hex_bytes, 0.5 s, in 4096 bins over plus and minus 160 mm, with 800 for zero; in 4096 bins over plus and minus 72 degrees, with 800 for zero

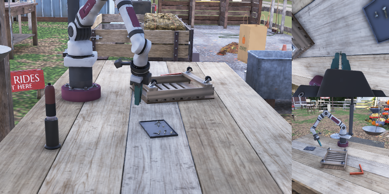R -22 419 1375, -4 91 41, -37 37 -85, 6. Camera 475, 1 28 96, 100 -2 0

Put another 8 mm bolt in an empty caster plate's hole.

6984348C4A0A70AB4FF4F
